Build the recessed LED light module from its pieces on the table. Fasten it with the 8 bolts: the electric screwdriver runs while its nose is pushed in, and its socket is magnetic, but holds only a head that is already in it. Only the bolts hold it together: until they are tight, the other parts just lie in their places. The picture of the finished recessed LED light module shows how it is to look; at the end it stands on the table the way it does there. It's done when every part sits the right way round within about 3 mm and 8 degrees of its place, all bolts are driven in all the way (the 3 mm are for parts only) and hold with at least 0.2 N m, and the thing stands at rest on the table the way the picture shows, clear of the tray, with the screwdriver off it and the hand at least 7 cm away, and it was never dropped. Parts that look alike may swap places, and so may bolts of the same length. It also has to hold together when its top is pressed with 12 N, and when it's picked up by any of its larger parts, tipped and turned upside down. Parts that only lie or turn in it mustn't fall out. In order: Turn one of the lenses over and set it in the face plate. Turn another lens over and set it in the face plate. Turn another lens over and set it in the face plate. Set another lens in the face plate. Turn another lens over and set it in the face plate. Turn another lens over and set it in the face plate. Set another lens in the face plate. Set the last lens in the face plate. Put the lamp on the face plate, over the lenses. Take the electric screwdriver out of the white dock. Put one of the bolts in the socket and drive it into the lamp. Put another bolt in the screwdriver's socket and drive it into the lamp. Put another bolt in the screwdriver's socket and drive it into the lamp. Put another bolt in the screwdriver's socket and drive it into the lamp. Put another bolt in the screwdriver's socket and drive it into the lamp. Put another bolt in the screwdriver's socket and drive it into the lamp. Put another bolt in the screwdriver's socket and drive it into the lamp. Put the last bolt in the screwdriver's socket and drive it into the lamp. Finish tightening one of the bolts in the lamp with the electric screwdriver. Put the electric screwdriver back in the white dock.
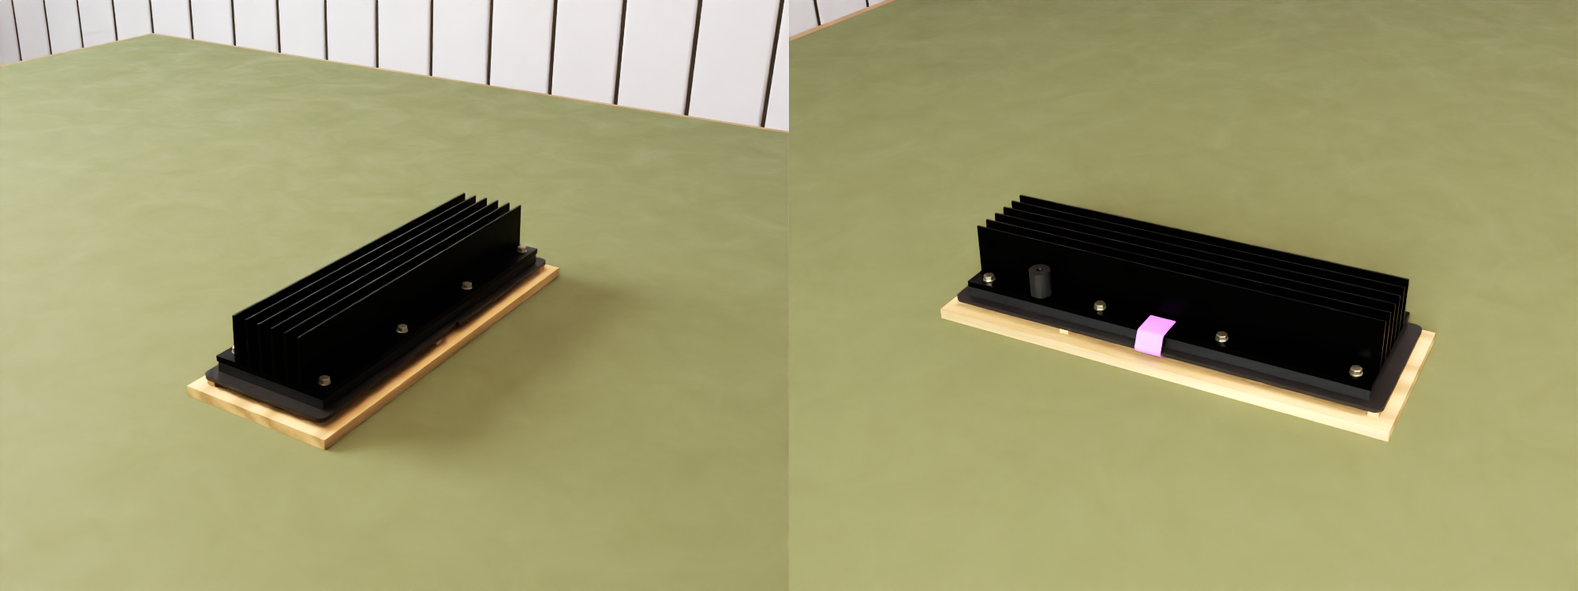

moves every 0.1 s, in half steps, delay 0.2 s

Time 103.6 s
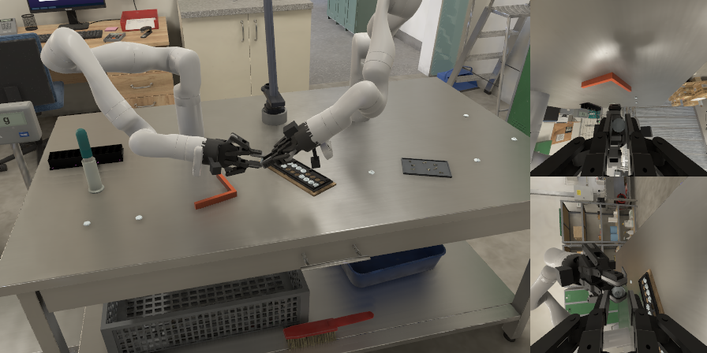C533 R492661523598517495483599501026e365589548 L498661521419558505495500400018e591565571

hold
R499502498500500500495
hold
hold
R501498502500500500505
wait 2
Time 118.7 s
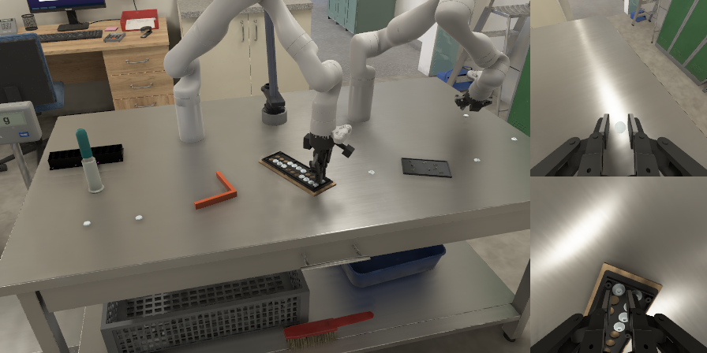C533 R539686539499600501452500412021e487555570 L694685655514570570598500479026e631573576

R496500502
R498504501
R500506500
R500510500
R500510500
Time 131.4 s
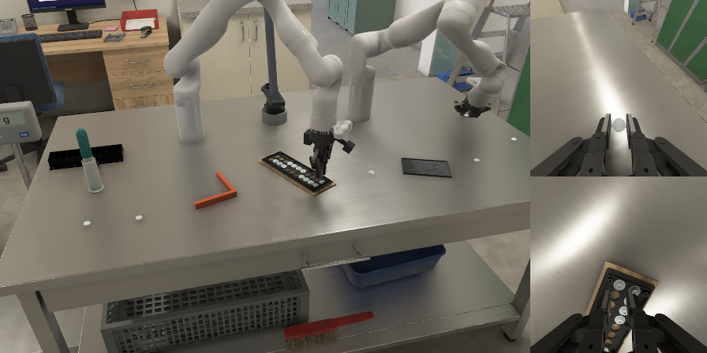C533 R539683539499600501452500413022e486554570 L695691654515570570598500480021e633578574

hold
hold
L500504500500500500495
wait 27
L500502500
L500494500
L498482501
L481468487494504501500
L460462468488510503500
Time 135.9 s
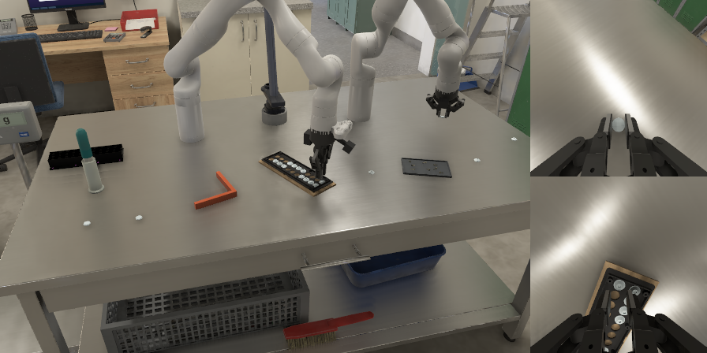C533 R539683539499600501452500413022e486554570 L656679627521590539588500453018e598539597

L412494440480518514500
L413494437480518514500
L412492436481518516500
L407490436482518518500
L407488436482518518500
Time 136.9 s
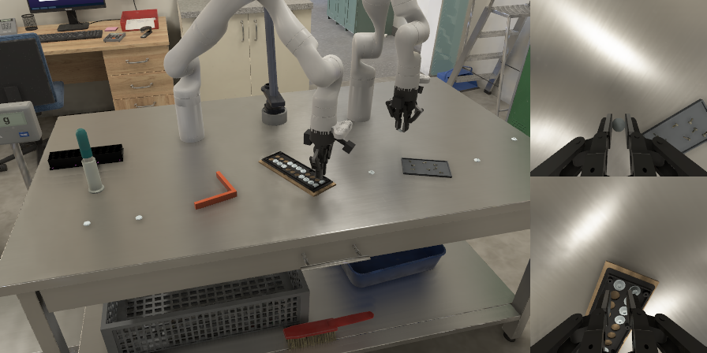C533 R539683539499600501452500413022e486554570 L612675596505600504569500428018e588525621

R500492500 L408486437485520520500e521498508
R499482498 L414486437486518522500
R487468495506506495500 L416490436486518522500
R464460490519518489500 L418492435486518522500
R441462484529528482500 L412492436487518524500
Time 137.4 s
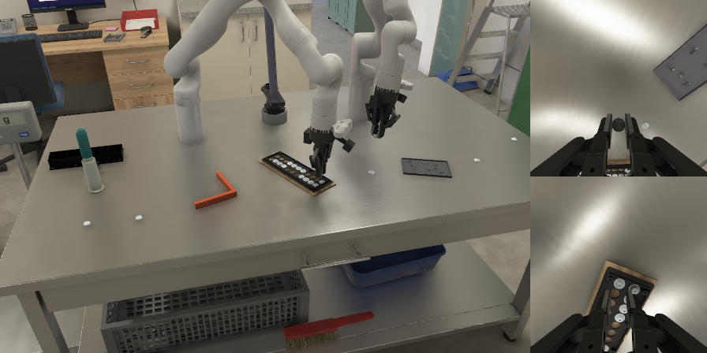C533 R539682539499600501452500413022e486553571 L587672580488599492556500417018e590524624

R431468484534534475500 L406486434489518523500
R425474482536536469500 L406484436489518523500
R425476478536538465504 L410484437489518523500
R425476478536538463500 L413486437490518525500
R422476480533538462500 L413490437491518524500
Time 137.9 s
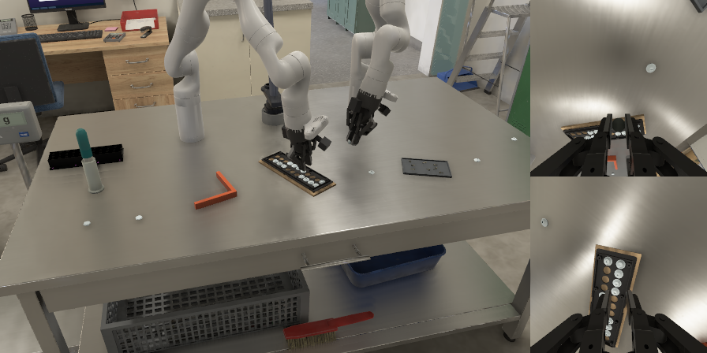C533 R525673536519596521435529429022e462548559 L564669564468594486541500409018e593527617

R422474480529538459500 L412492436494518525500
R423476479526538457500 L409490435494518525500
R423480479523538456500 L406490434494518525500
R424482481521538455500 L407490436494518525500
R427478477517538452500 L408492437494518525500
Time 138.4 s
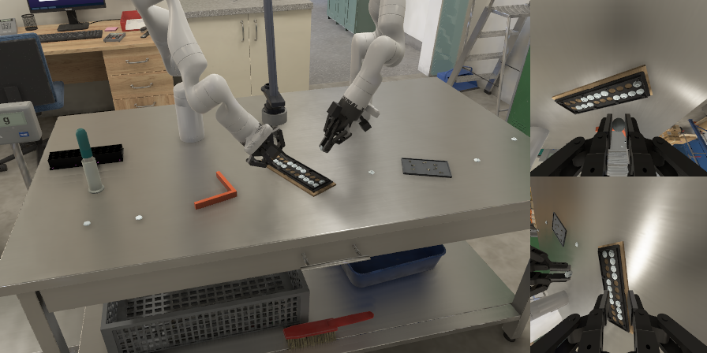C533 R503666530562573530435569468026e414552548 L538666547446583488523501403018e597537599

R430476474514538451500 L406490438495518527500
R432478473512538450500 L406492438497518526500
R437480475507538450500 L413492437499518525500
R463484478504534456500 L422492442500516522500
R497490479502526466500 L432492446500514522500
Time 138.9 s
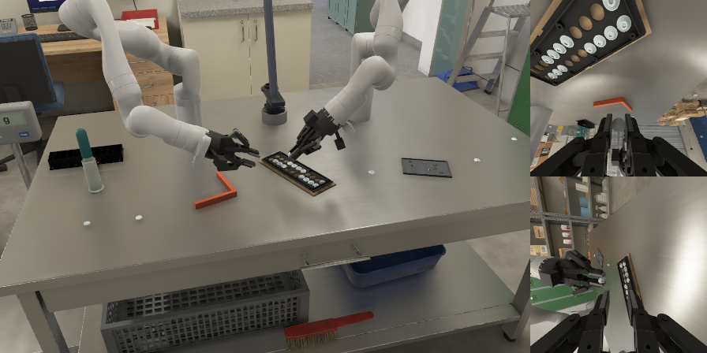C533 R485661524592537511463593496026e372572552 L513663531428569496506501400018e596553581

R522496490500514478500 L447494459500510518500
R524504495 L467500472501506511500
R517502499501502497500 L480498485
R509502500 L491500495499502503500
R502500499
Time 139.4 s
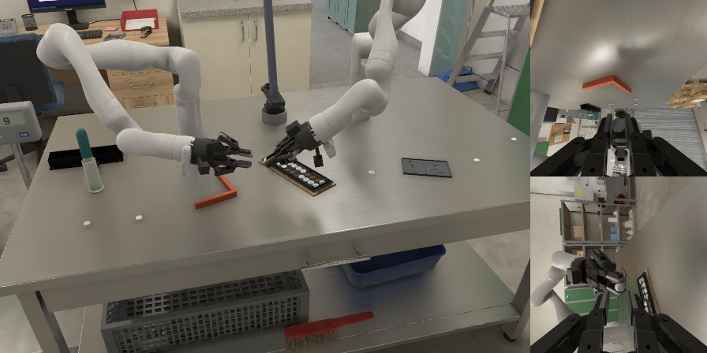C533 R486660520598517496483598501026e361588552 L499661521419559504495501400018e593566571

hold
hold
hold
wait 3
R504502500500504500500
R512504501498506501500 L499500498
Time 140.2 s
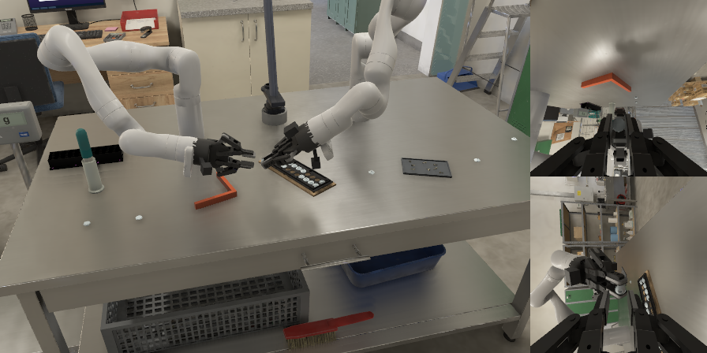C533 R486660520598517496483599501026e361588552 L498661521419558505495501400018e593566571

R518506500498508501500
R523508498498508501500 L500500500
R521508499500508500500
R520504499
R511502499
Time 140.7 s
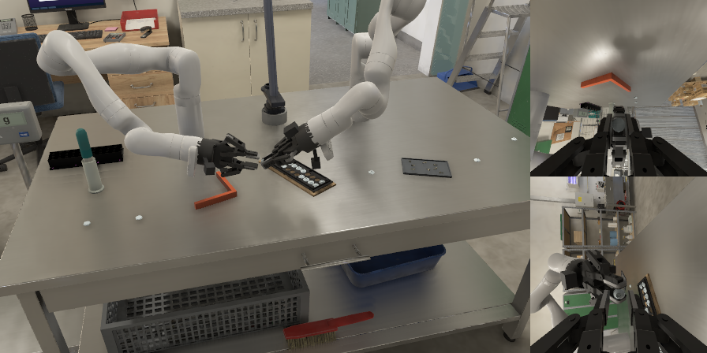C533 R490661520598517490483598501026e359594551 L498661520419558505495501400018e593566571

hold
hold
hold
hold
R500498500498500501495
hold
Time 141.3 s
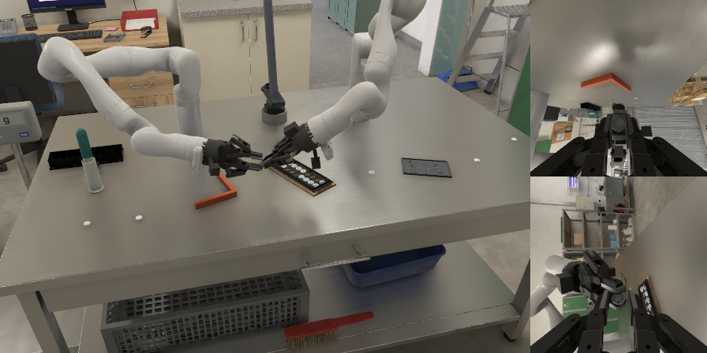C533 R492662520598517489483598501026e359596551 L498661520419558505495501400018e593566571

R500500500500500500500
hold
R499500498500500500497
hold
R500500500500500500495
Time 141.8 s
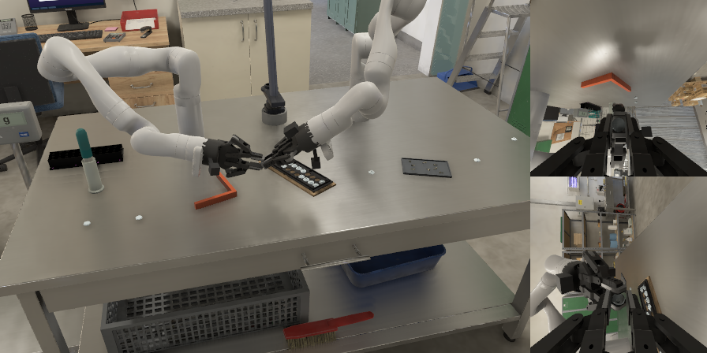C533 R492662520598518489482598501018e359596551 L498661520419558505495501400018e593566571

hold
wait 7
L500500500500500500515
L500500500500500500508
hold
hold
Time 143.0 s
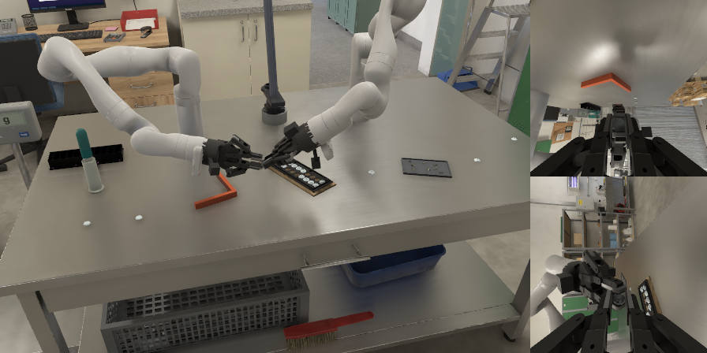C533 R492662520598518489482598501018e359596551 L498661520419558505495501400018e593566571

hold
hold
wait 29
R496498500 L504500500
R483496501 L515500499
R474482501501500502500 L534504502499502498500
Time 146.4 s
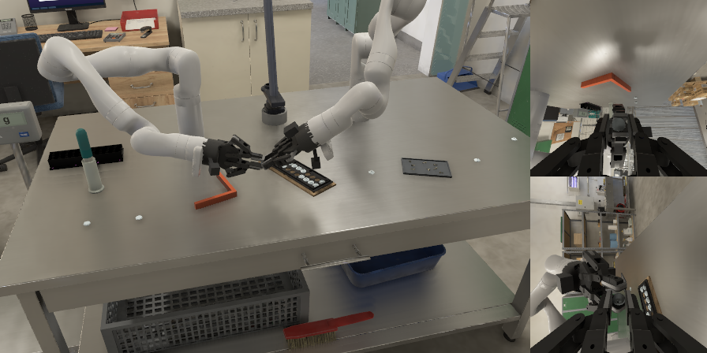C533 R492662520598518489482598501018e359596551 L498661520419558505495501400026e593566571

R474454501502498504500 L559510507498510492500
R479424501501496506500 L577516519499518483500
R485406501499496507500 L595518528497528475500
R495398503500494509500 L600520539494536469500
R501394502501492511500 L601522540493540466500
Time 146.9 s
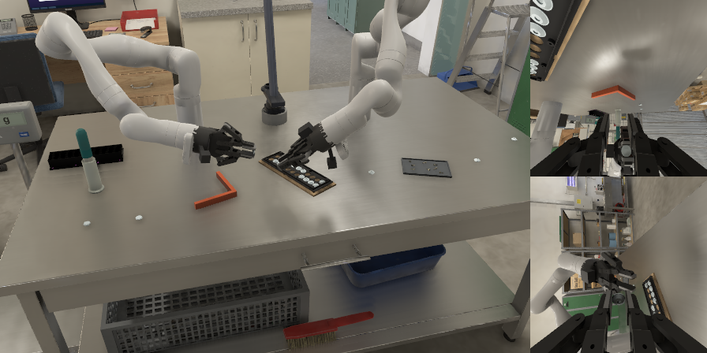C533 R486650520597521490479598502018e360581557 L512664523424564510486500401026e596565572

R508400507501488517500 L595522541490542465500
R517422523501484526500e611370560 L590522539487538468500
R525440534500480533500e636378562 L582520538486536471500
R532460549498478538500e637398561 L585522539486536471500
R538478562496474544500 L590520541484538470500
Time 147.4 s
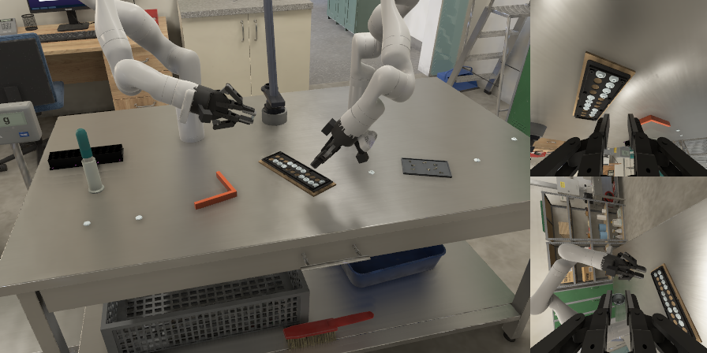C533 R488626523593537499463593499018e380546572 L537669533451584524454499411026e593559576

R544502574495470549500 L596520543479540470500
R545522581492468553500 L595520546476544472500
R543540581488470554500 L596520548474544473500
R540552579485472552500 L595520546471542476500
R535564570483472548500 L588522540470540479500e507452556
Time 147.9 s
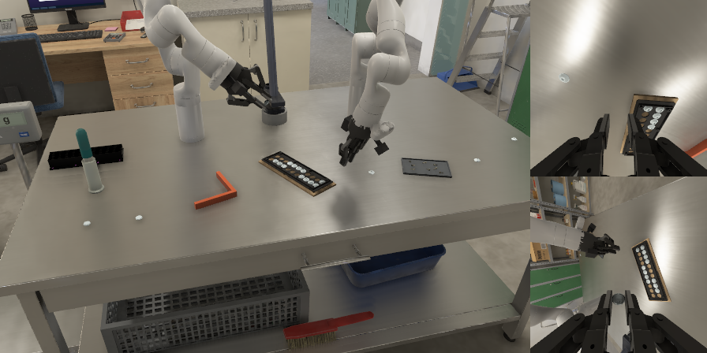C533 R498625541568571517431570482018e410527586 L561675544482596520426500433026e590548585

R531574561483474544500 L578528534474534482500
R527582552481476540500 L559532527478528486500
R526588550481478535500 L531532519488516493500
R525592548481480531500 L511526508
R524594542482484526500 L502514504
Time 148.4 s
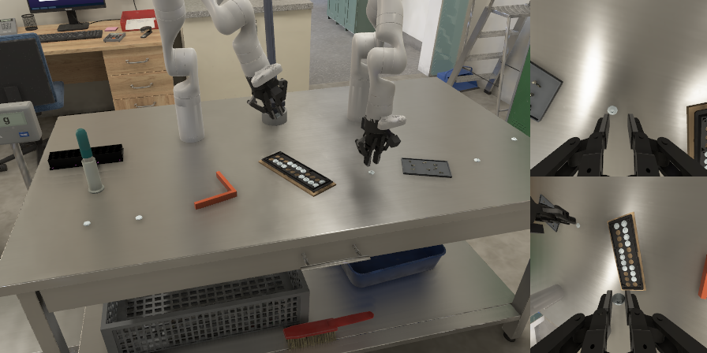C533 R507646558527595516417532454018e434526586 L581683554500600500409500458026e592538597

R522596536483484524500 L501506502499500498500
R516600534484484523500
R513600532485486520500
R509594529485490516500
R505578520490492511500
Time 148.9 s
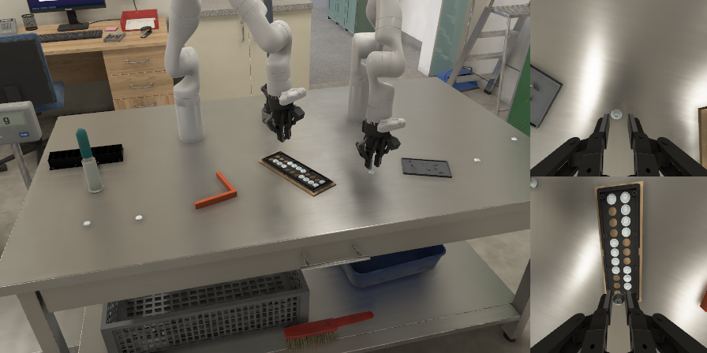C533 R513671567504600505420507440018e459533580 L582685554500600499409500459026e591539596

R501554511
R499532503
R501514502
R502504499
hold
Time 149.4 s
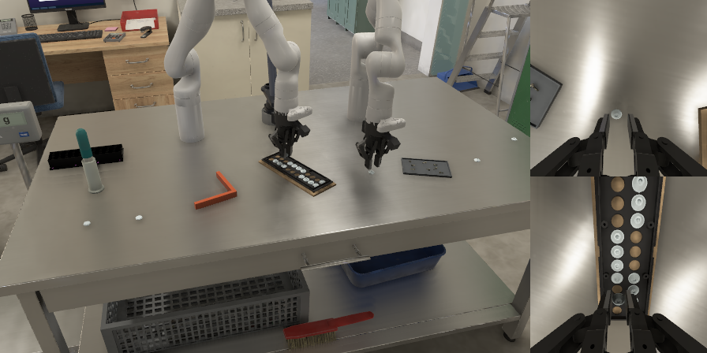C533 R514683570499600501423500437018e471538580 L582685554501600499409500459026e591539596

hold
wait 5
R501504502
R502512504
R500520504
R499520503
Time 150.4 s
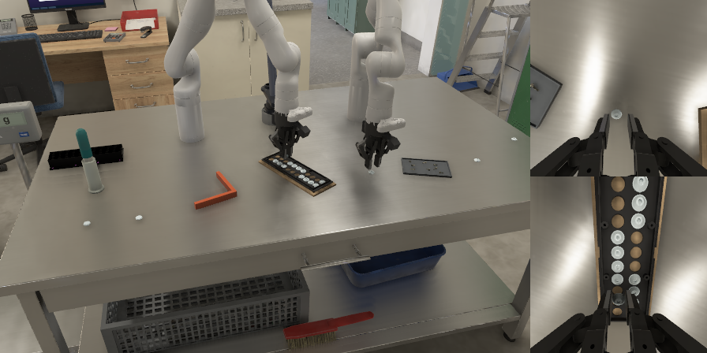C533 R514683570499600501422500437018e472538580 L582685554501600499409500459026e591539596

R500514500
R500506500
hold
hold
hold
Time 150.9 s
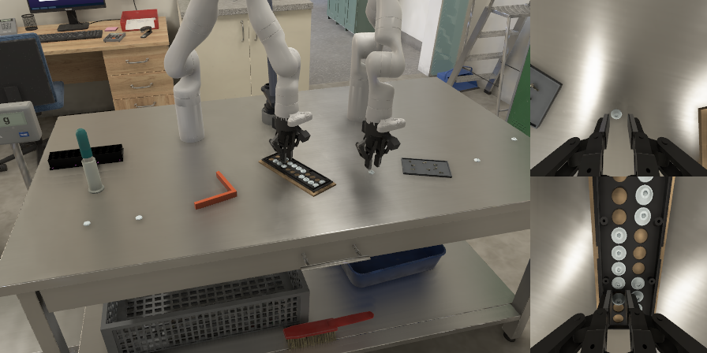C533 R514687570499600501422500437018e474540579 L582685554501600499409500459026e591539596

hold
hold
R502498499
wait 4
R500500500500500500515
hold
hold
R500502500
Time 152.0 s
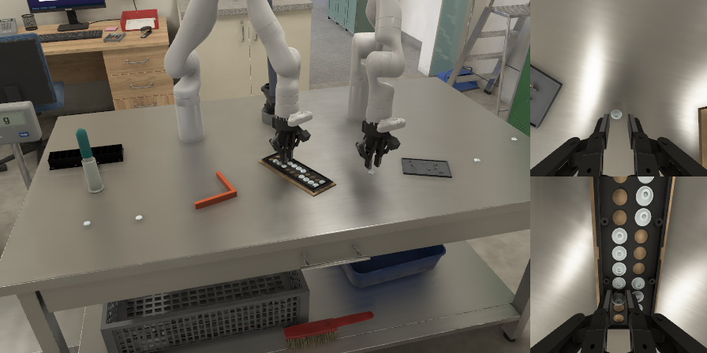C533 R514687570499600501422500437018e474540579 L582685554501600499409500459026e591539596

R501506502500500500487
hold
hold
hold
hold
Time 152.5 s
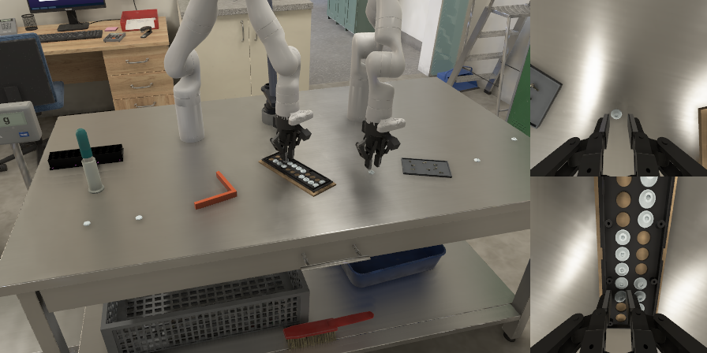C533 R515686571500600501423501437022e474540579 L582685554501600499409500459026e591539596

hold
hold
hold
hold
R495506498499500503500
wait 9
R495502498
R493496499499500503495
R489496505
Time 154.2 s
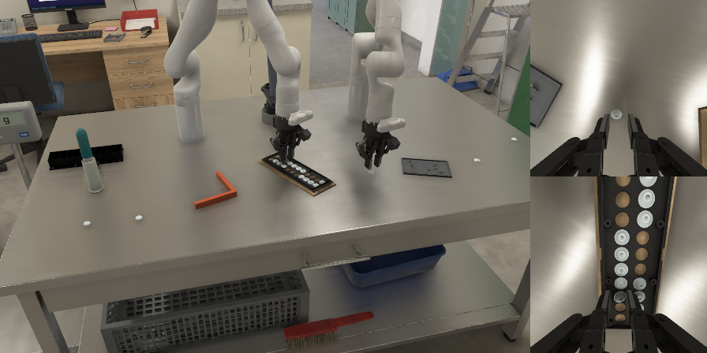C533 R515687571500600501423501437021e474540579 L582685554501600499409500459026e591539596

R487496515500500500500
R486498518
R490498511
R494502507
R497504504
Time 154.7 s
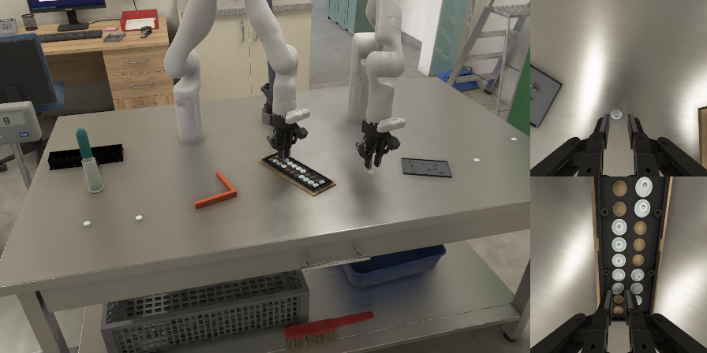C533 R512686573500600501423500437016e473538581 L582685554500600499409500459026e591539596

R500508500
R500510500
R500510500
R500508500
hold
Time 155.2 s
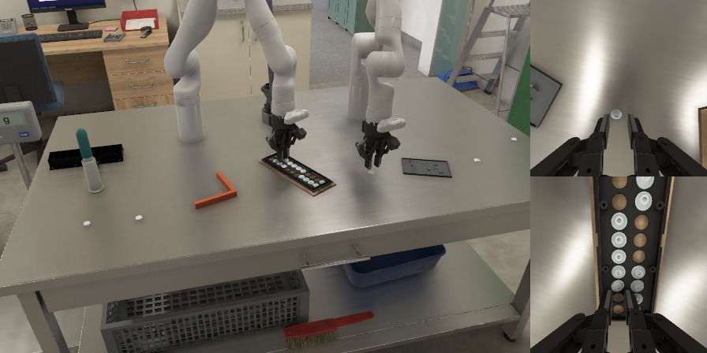C533 R511687574499600501423500437016e474539581 L582685554501600499409500459026e591539596

R497502499
hold
hold
R497498499
R497492499500500500505
R504482494
